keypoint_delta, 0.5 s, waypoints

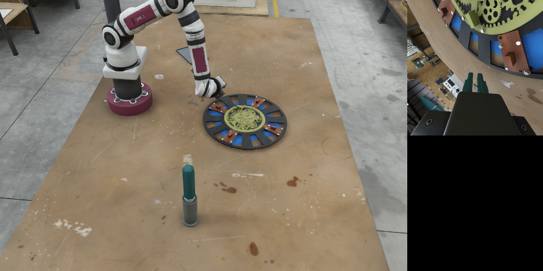R 70 749 1056, 27 56 79, -75 63 -19, 10. Camera 1563, 0 69 72, 100 0 0

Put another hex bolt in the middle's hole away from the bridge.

R509487594403527502432531473
